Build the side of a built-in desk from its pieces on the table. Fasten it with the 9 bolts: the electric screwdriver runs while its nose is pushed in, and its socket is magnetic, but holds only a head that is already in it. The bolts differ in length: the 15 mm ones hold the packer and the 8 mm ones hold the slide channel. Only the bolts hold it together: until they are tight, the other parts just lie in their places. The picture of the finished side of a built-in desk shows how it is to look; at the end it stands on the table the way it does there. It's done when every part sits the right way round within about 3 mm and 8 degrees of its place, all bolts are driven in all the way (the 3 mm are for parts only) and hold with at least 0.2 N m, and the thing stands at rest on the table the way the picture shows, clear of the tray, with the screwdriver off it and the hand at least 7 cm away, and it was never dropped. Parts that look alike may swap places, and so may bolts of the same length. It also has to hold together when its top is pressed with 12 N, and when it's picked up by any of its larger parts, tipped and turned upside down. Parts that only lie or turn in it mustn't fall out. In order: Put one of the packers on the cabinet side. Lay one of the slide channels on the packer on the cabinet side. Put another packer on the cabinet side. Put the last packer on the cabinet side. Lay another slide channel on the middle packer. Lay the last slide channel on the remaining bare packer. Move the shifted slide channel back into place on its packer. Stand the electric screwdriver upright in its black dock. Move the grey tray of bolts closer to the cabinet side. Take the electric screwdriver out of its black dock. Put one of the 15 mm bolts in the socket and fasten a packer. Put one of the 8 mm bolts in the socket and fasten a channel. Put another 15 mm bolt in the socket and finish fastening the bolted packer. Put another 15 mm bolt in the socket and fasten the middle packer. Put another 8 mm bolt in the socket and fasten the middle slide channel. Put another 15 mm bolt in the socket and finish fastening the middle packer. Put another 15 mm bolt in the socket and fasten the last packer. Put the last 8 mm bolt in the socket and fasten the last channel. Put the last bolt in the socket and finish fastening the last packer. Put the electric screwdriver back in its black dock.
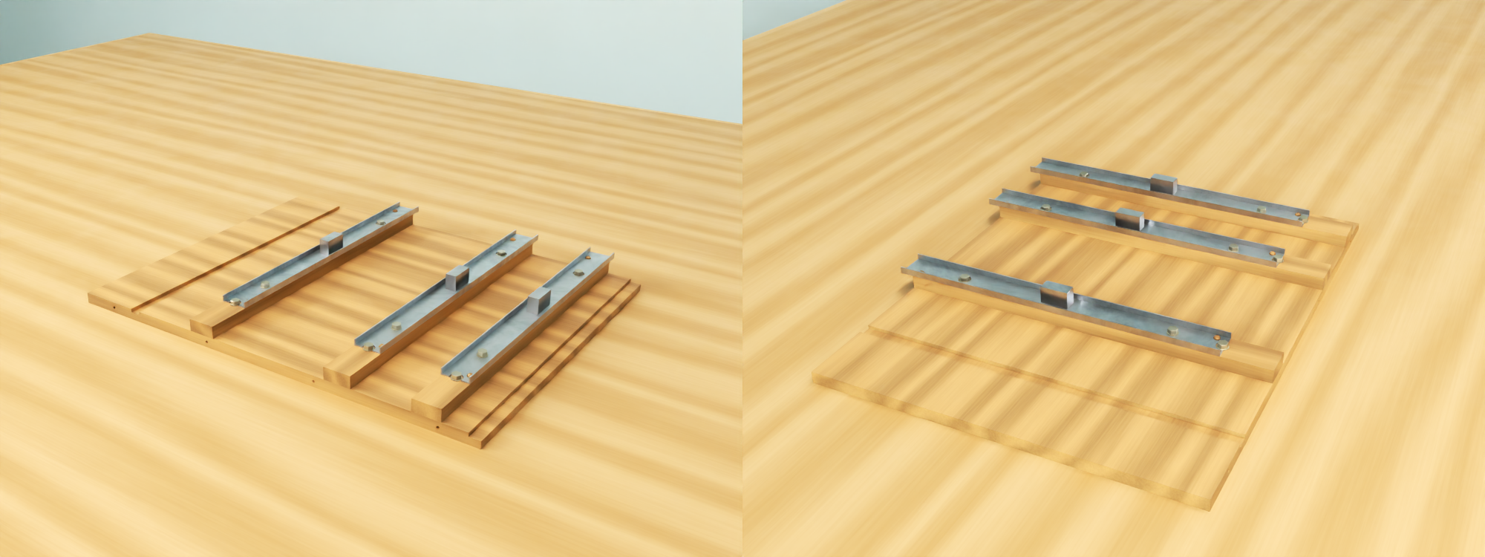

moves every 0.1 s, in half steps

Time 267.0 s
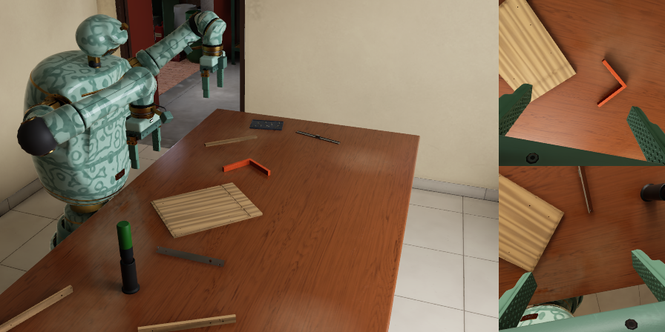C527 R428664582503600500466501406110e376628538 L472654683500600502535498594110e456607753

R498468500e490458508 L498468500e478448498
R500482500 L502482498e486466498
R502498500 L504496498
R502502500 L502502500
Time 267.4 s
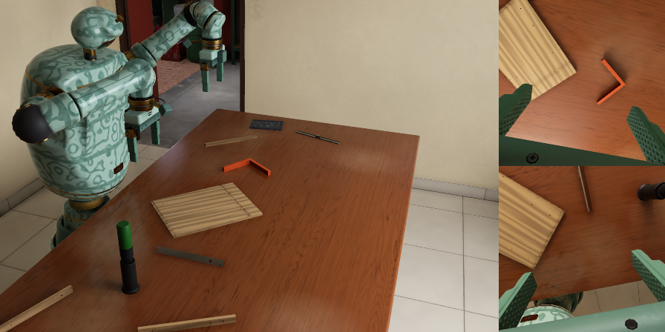C527 R428660582503600500466501406110e374623539 L472650683500600502535498594110e453599752

hold
hold
hold
hold
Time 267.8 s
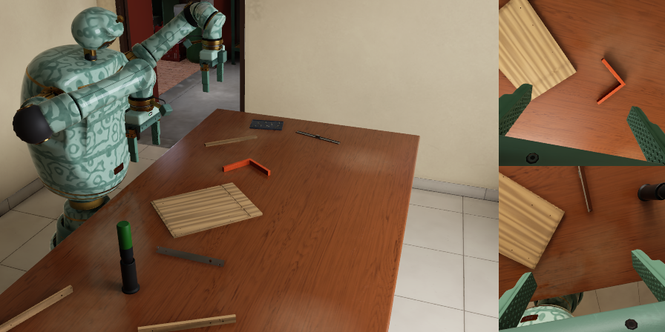C527 R428660582503600500466501406110e374623539 L472650683500600502535498594110e453599752

hold
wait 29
R498502506504502500500e496496500
R498504514508504500500
R496506522512506502500e498500498
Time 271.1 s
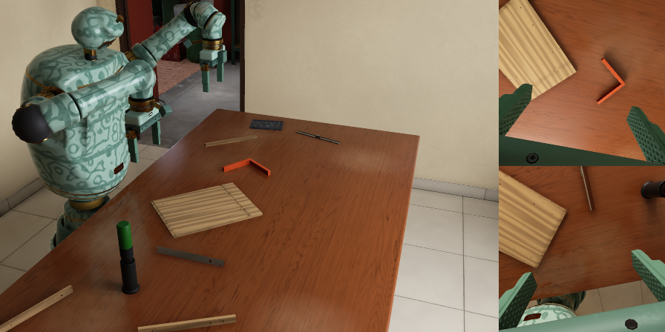C527 R428661583503600503464504407110e374622539 L472650683500600502535498594110e453599752

R494508528518508504500
R493508538522510504500e494502498
R493510548528514506500e494504498
R493502556534520508500e492504498
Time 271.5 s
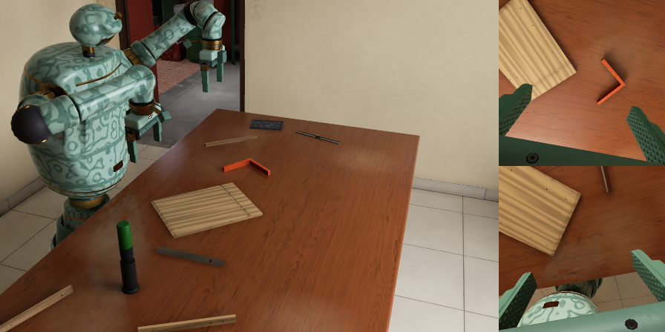C527 R427663591500598518457517411110e374623539 L472650683500600502535498594110e453599752

R491498564540524511500e490508496
R491488572544530513500e490506496
R493480578550536519500e490506496
R497472582556542525500e490510496 L498500502
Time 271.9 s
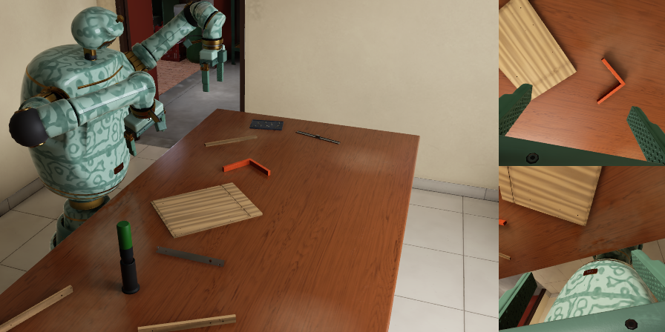C527 R426661606498588548437536431110e372624538 L472650683500600502535498594110e453599752

R505460580560548533500e488512494
R515448574561554539500e488510494
R523436566563558547500e486510494
R535430555567562553500e486512494 Le498502500
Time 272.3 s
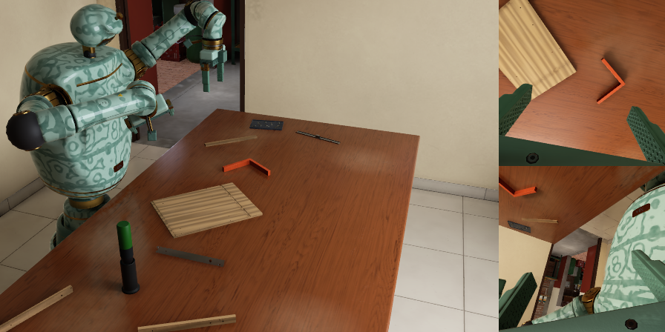C527 R429650622502559581408534478110e370626537 L472650683500600502535498594110e453598752

R552430535567566561500
R568432513569566569500e486516494
R576436493569566575500 Le498498500
R580454475569566579500e486510496
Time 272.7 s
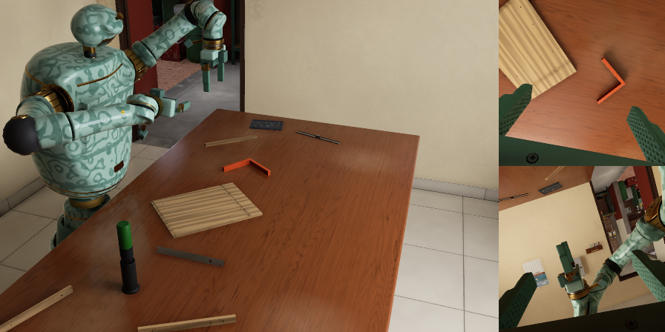C527 R443636626526522594406482530110e368629536 L472650683500600502535498594110e453598752

R589476457569566583500 Le500506500
R589496441567564585500e484506496
R581524429565562587500 Le500508498
R567536423563560583500
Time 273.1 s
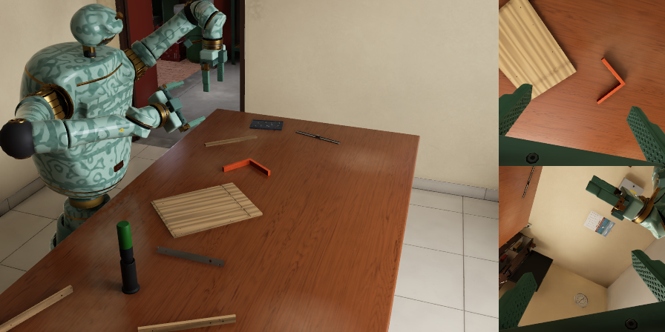C527 R462635614560506580457418538110e366630536 L472650683500600502535498594110e453598752

R555562421559558581500
R541570425555554577500
R523580432551550573500e490504498
R509584440545546569500
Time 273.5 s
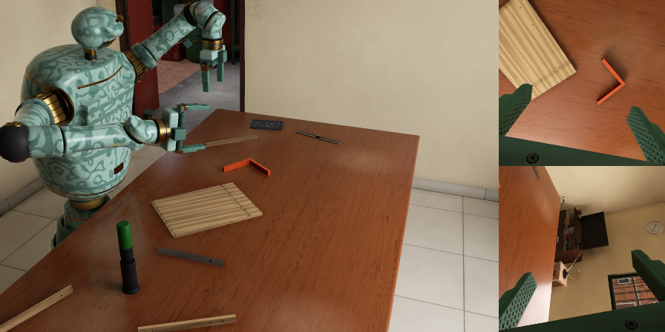C527 R471651597581519556521402503110e363632535 L472650683500600502535498594110e453599752

R499584446539542563500e492506498
R489576456533538554500
R482568468527532548500
R480556476523526540500
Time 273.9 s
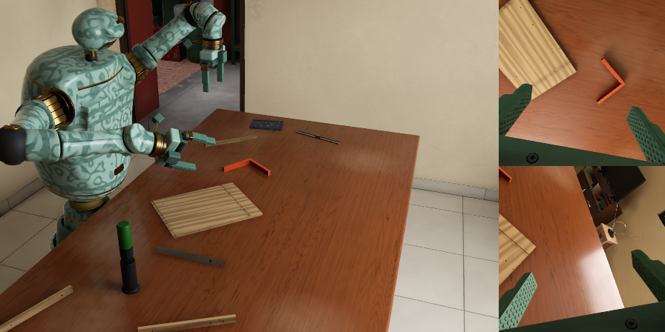C527 R469668587582540541554422468110e362633534 L472650683500600502535498594110e453599752

R480546482518522532500
R484534488512516524500
R490522492508510516500
R494510496
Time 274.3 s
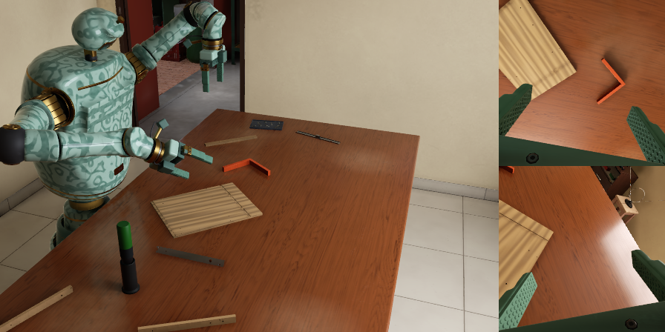C527 R466676584578552536563438453110e361633534 L472650683500600502535498594110e453599752

hold
hold
hold
hold
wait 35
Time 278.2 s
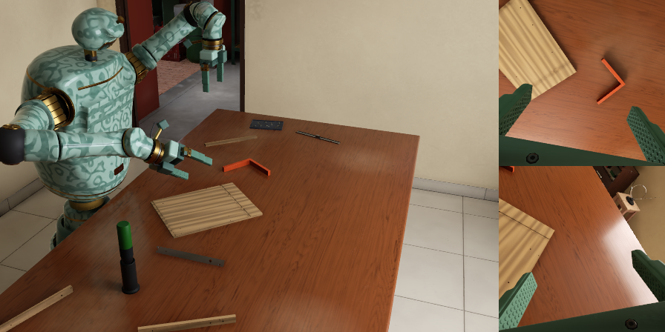C527 R466677584578552536563438453110e361633534 L472650683500600502535498594110e453599752

B500503500
B500509500
B500515500
B500522500
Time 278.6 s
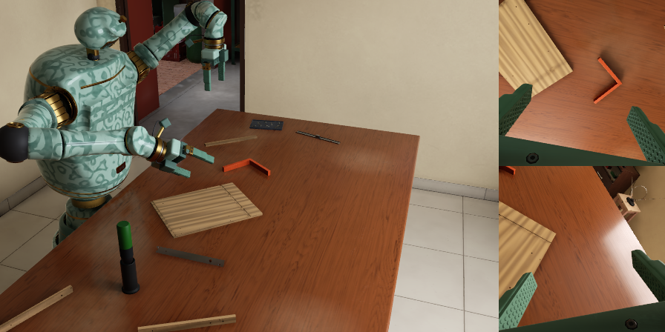C527 R467677589578552536563438453110e362633538 L474650687500600502535498594110e454599755

B500528500
B500534500
B500540500
B500546500
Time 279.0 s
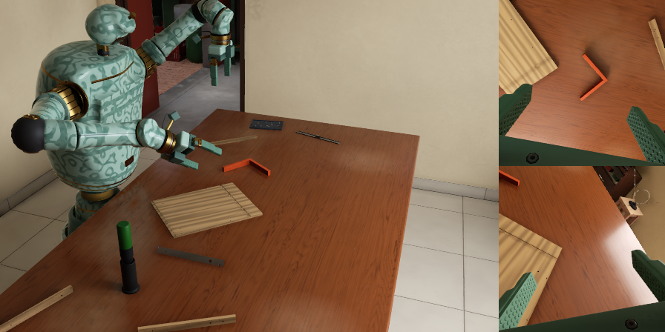C527 R473677603578552536563438453110e367633551 L479650702500600503535498594110e459599769

B500551500
B500555500
R500498502 B500558500
B500561500
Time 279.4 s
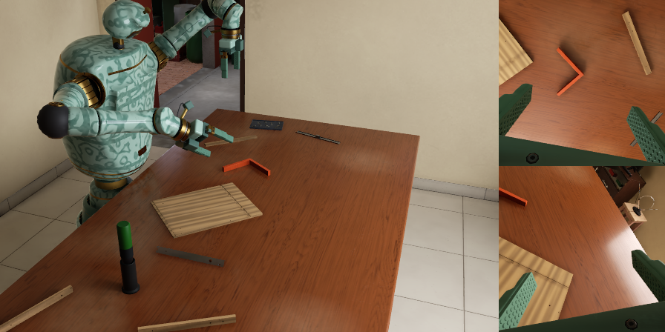C527 R481677626578552536563438453110e375633573 L487650725500600502535498594110e467599790

B500564500
B500565500
B500566500
B500567500
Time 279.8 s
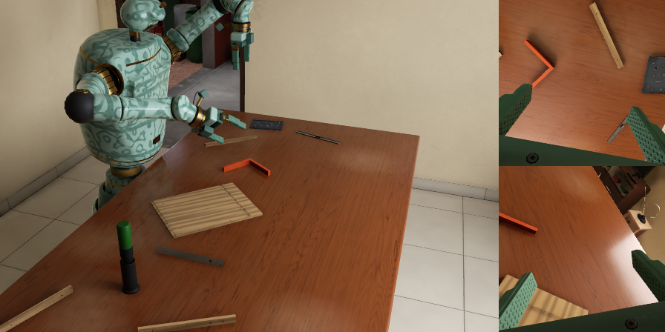C527 R489677649578552536563438453110e385633599 L496650748500600502535498594110e477599816

B500566500
B500565500
B500563500
B500560500
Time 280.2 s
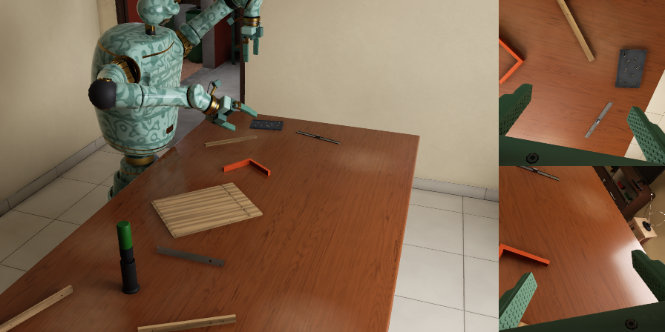C527 R500677678578552536563438453110e394633625 L507650777500600502535498594110e486599843

B500557500
B500554500
B500549500
B500544500
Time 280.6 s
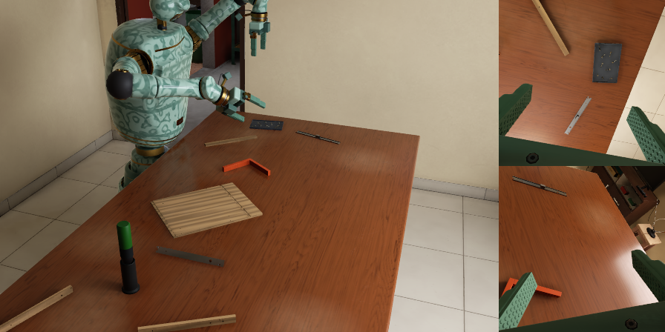C527 R508677699578552535563438453110e402633647 L514650798500600502535498594110e494599864

B500539500
B500533500
B500526500
B500520500
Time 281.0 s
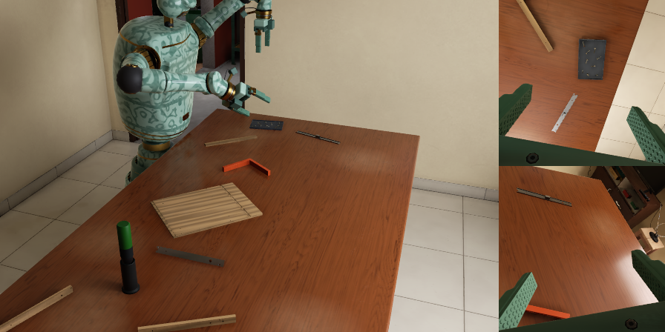C527 R512677711578552535563438453110e407633660 L519650810500600502535498594110e499599878

B500513500
B500506500
hold
hold
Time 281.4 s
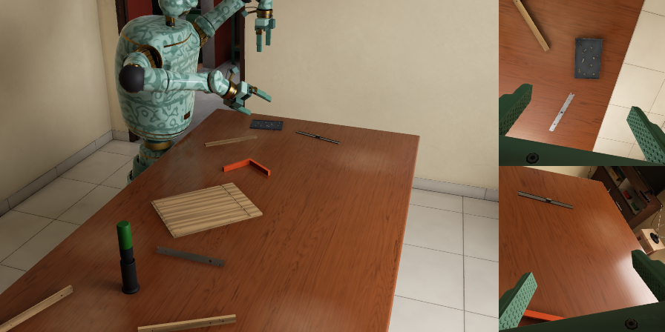C527 R513677714578552536563438453110e409633664 L520650812500600502535498594110e501599881

hold
hold
hold
hold
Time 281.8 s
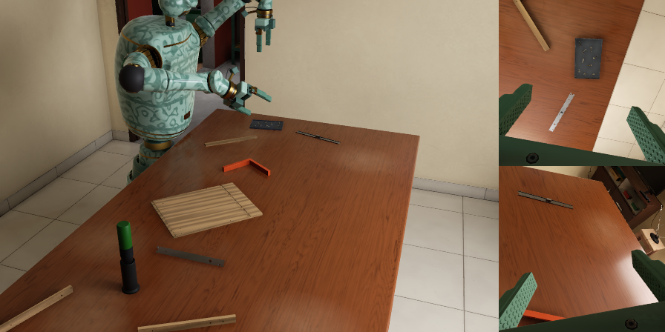C527 R513677714578552536563438453110e409633664 L520650813500600502535498594110e501599881

hold
hold
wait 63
R498500502498498500497
R496506512490494502507
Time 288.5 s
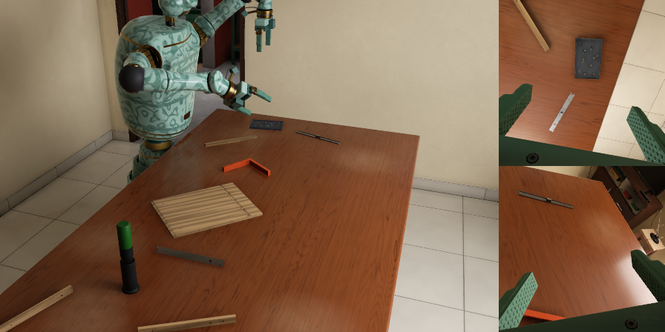C527 R513677714577552536563438454107e409633664 L520650812500600502535498594110e501599881

R496514524478486502493
R493524540462476503500
R489530552452468505487
R485534560446462507500
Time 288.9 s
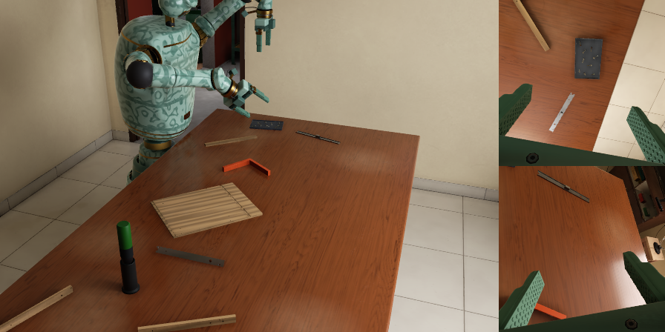C527 R512681722570563533570431481092e416630666 L520650812500600502535498594110e501599881

R483536562444456507493
R483538562446452509500e577450541
R483540562448450511493
R483538562452448511500
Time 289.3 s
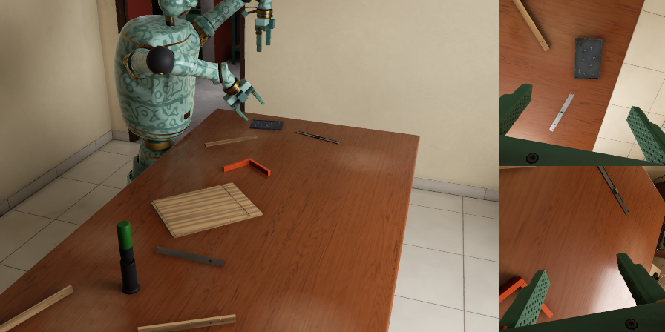C527 R510689735555579526572439534078e433620674 L520650812500600502535498594110e501599881

R483538564454444513492
R483538562458442513500
R483538562460442515493
R483536562464440515500
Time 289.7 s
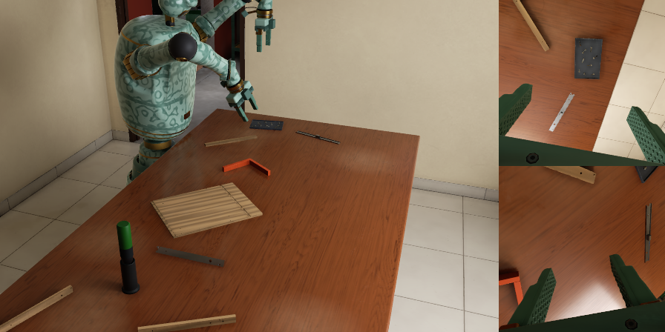C527 R507696748539590519556460573063e450613689 L520650812500600502535498594110e501599881

R483534562466438518492
R481536562470436520500
R481536564472436520493
R483534564476434520500
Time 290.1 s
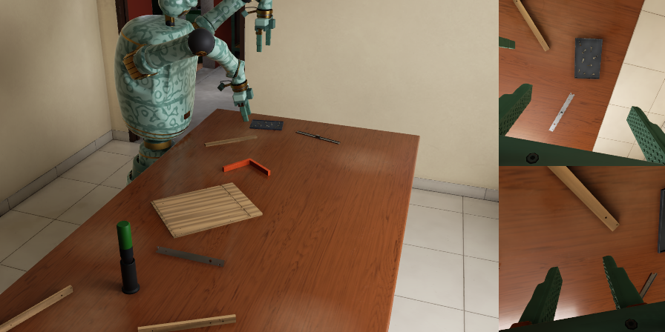C527 R504705764517598508513490599048e463614705 L520650812500600502535498594110e501599881

R483534560480436522495
R483534554486442522500
R485536546490450518500
R492536532494466512500
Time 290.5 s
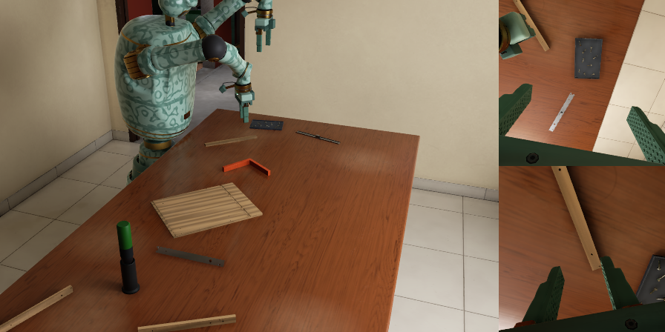C527 R500713776500600499471500596043e472623717 L520650813500600502535498594110e501599881

R496534518496482506500e516526526
R498520506
R498506500500498500503
hold
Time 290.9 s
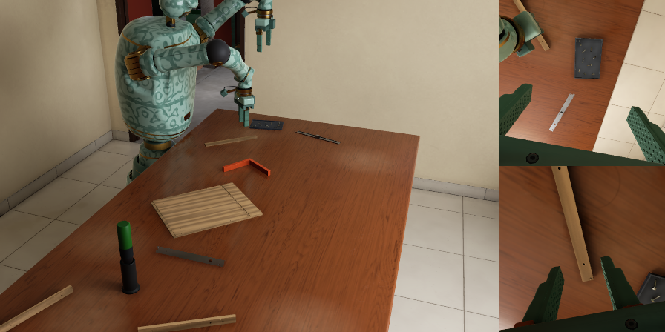C527 R500718779497600497463501593047e474627721 L520650813500600502535498594110e500600881

R498500500500500500495
hold
hold
hold
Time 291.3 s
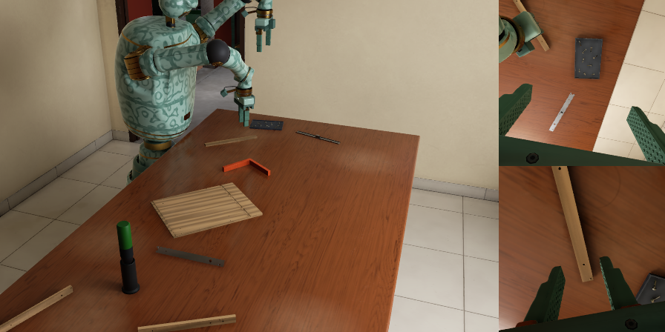C527 R500718779497600497463501593042e474627721 L520650813500600502535498594110e501600881

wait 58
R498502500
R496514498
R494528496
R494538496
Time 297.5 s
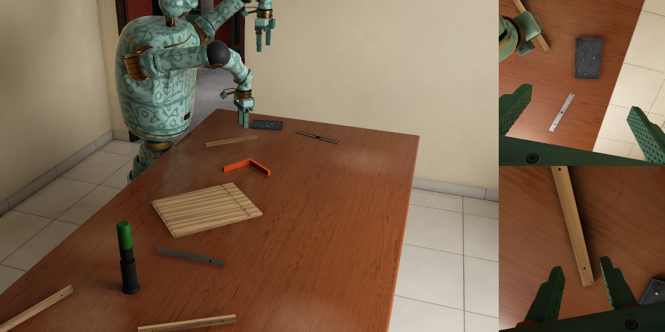C527 R499722778497600497463501593042e475629720 L520650813500600502535498594110e501600881

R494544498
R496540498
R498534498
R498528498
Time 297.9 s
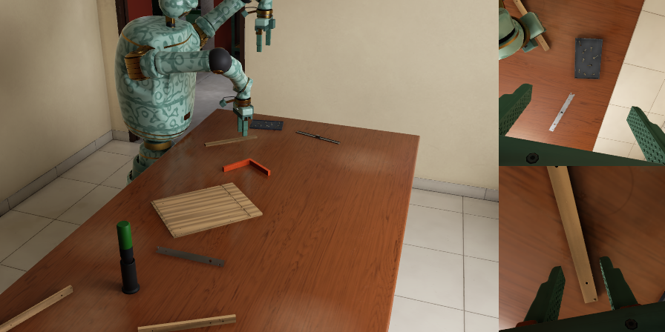C527 R498730778497600497463501593042e476635721 L520650813500600502535498594110e501600881

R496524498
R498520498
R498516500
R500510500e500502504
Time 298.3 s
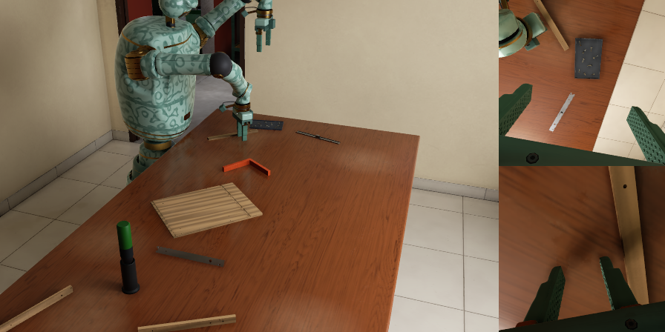C527 R498735777497600497463501593042e476639721 L520650812500600502535498594110e501600881

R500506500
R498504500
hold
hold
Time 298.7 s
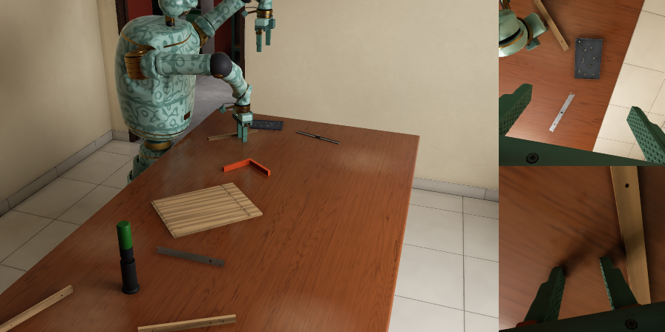C527 R498736777497600498463501593042e476639722 L520650813500600502535498594110e501600881

hold
hold
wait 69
R500496500
R500482500
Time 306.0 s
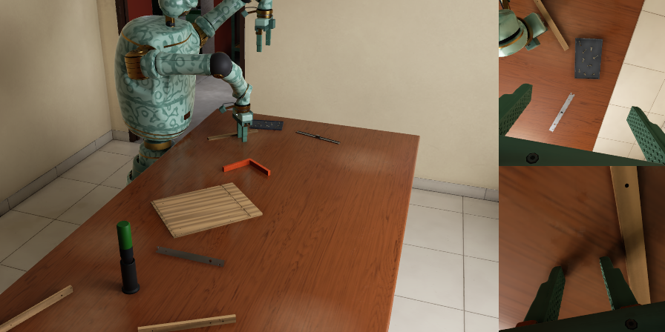C527 R498735777497600498463501593042e476639722 L520650813500600502535498594110e501600881

R500466500
R500452500
R500444500
R500448500
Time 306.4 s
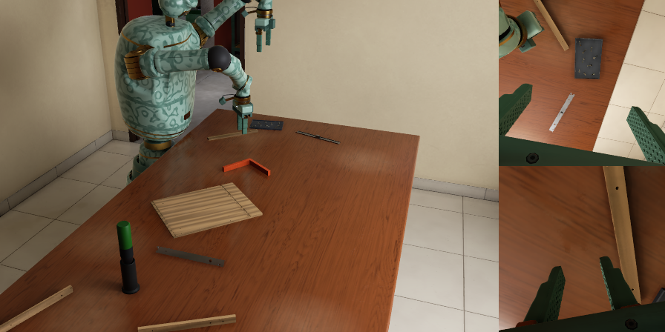C527 R498725777497600498463501593042e475632720 L520650813500600502535498594110e501600881

R498460500
R498478500500500500500
hold
hold
hold
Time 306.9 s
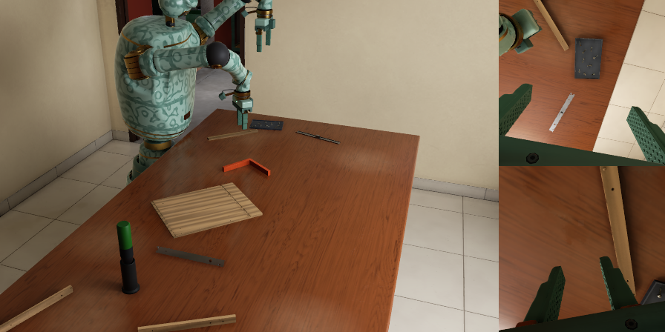C527 R498721777497600498463501593042e474629719 L520650813500600502535498594110e501600881

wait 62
R500500502
R500506514
R502514528e510508528
R503524544500498500500
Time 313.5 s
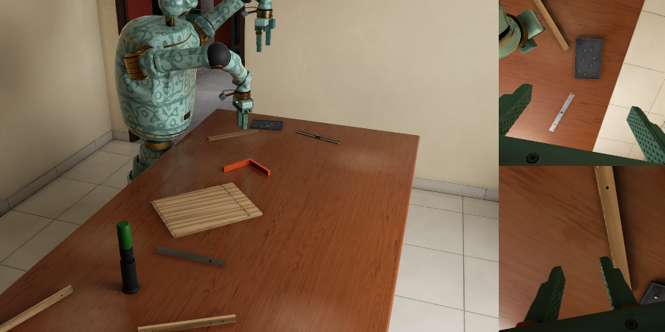C527 R498723780497600498463501593042e475630722 L520650812500600502535498594110e501600881

R505530552
R503532556500498498500
R503534550502498498500
R501534536502498500500e506544528
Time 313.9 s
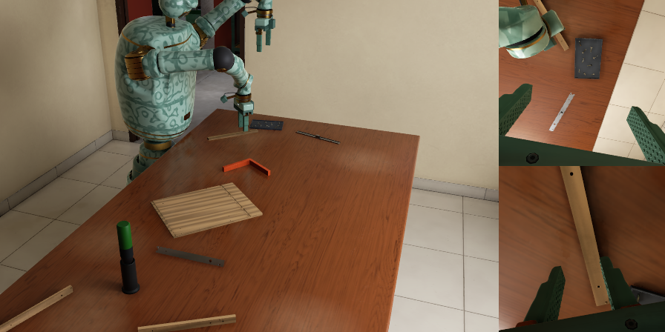C527 R499730791497600498461501592042e478637732 L520650813500600502535498594110e500600881

R502532520500498500500e502546512
R500526508
R498518502
R500508500
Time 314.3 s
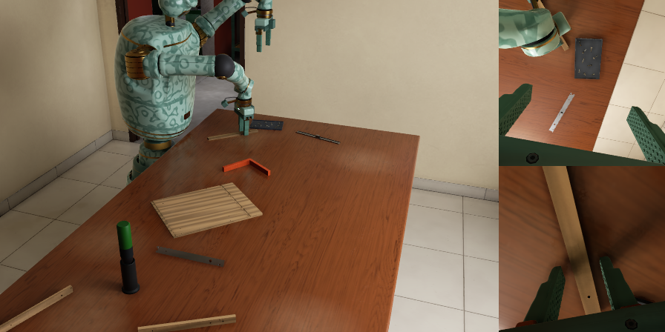C527 R500736794497600498460501592042e478644734 L520650813500600502535498594110e501599881

hold
hold
R498498500
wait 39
R500500500500500500460
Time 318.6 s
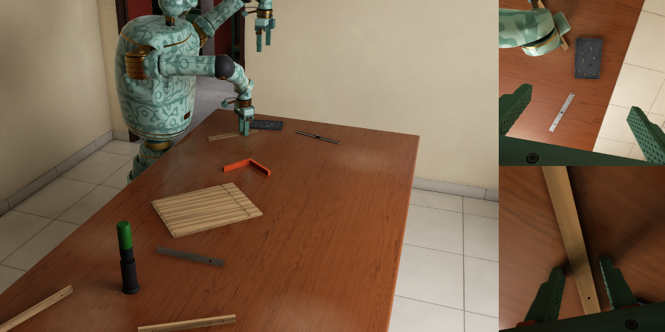C527 R500736794497600498460501592042e478644734 L520650813500600502535498594110e501599881

R500500500500500500460
R498498500500500500463
hold
hold
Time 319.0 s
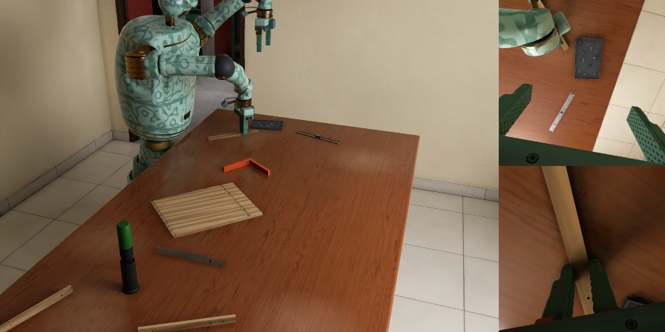C527 R500736794497600498460501592018e478644734 L520650813500600502535498594110e501599881

R500500500
hold
R500488500
R500468500
R498446492500502500500
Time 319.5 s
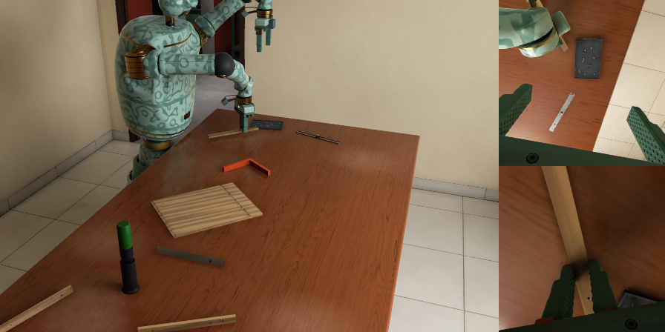C527 R500732794497600498460501592018e478642734 L520650813500600502535498594110e501599881

R494428480500506500500
R495430454500512500500
R493446426500520502500e481444434
R491466406500524502500
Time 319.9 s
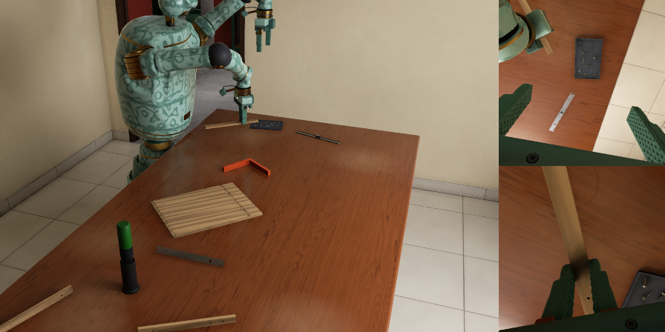C527 R499719782498600499471501596018e476631723 L520650813500600502535498594110e501600881

R491484396500526502500
R492494392498526502500
R490498392498528500500
R490498392498528500500e455484423
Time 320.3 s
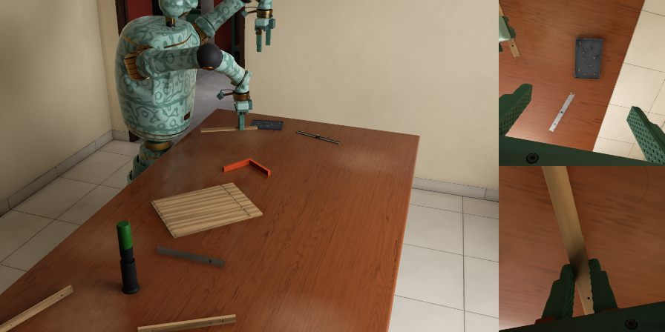C527 R497717759497600499490501600018e468626705 L520650813500600502535498594110e500600881

R491498394500526502500
R491496394500526502500
R491496394500528500500
R491496394498528500500e437512429
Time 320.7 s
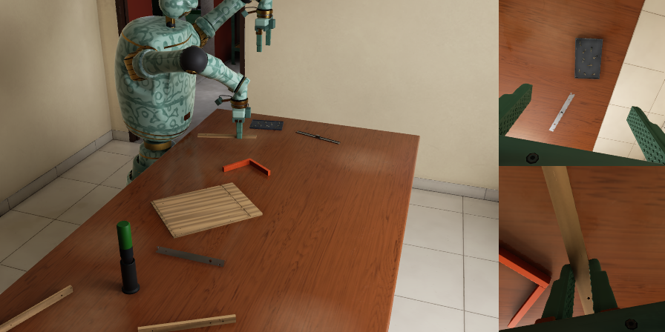C527 R496716736497600500510500599018e456625689 L520650812500600502535498594110e500600881

R491496394498526502500
R491496394498526500500e429528437
R489496394498528500500
R489496394500528500500
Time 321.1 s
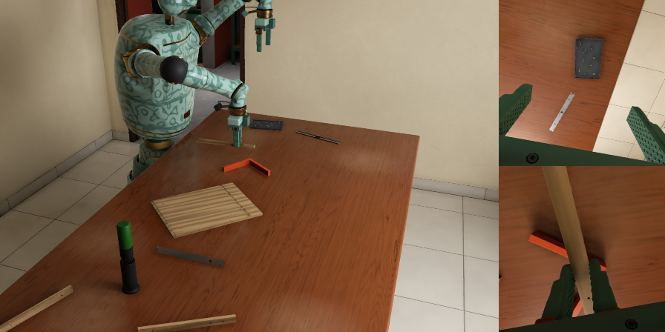C527 R494716713497600500530501595018e441630675 L520650812500600502535498594110e501599881

R491498396500526500500e437526459
R493496396498526500500
R489496396498526502500
R491492396498526500500
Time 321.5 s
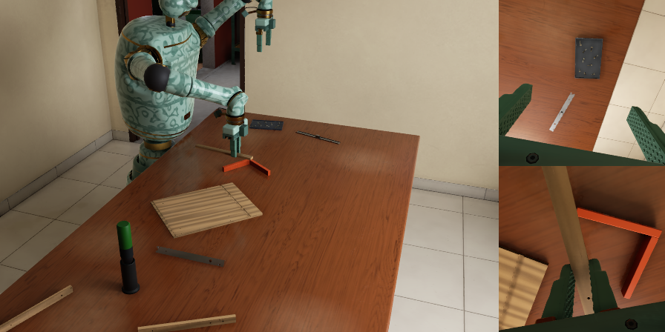C527 R492715690496600501548501588018e428634668 L520650812500600502535498594110e501600881

R489496396500528500500
R491498394500528500500
R493496394498526500500
R493494396498526500500e486502496
